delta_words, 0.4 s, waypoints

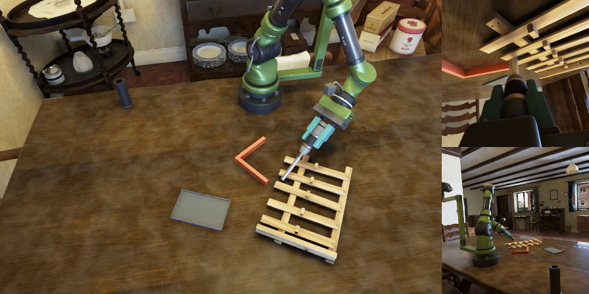R 237 642 592, -59 65 -48, 63 0 -77, 29. Camera 1508, -3 74 67, 100 4 0

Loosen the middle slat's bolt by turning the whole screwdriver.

R left 6 down 5 near 3 tipaway 0 close 29
